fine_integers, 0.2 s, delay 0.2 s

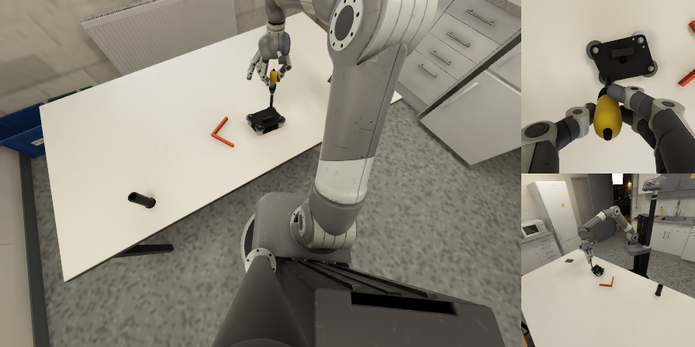R 647 168 229, 0 -1 -100, -26 96 -1, 21, tips 0 -24 175, 30 7 177, 0 20 177, -30 94 177. Base. Head 5 68. Camera -3 162 757, 37 3 -93, 9 -100 0
64728,16824,22892,-4166,31132,-99,2062,0,-2379,17501,3034,707,17714,0,2013,17719,-3034,9450,17652,0,0,0,867,11881

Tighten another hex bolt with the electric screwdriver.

64827,16575,22826,-4166,31141,-92,578,0,-708,16887,3034,-267,17251,0,310,17046,-3034,9497,17616,13,0,-2,862,11880
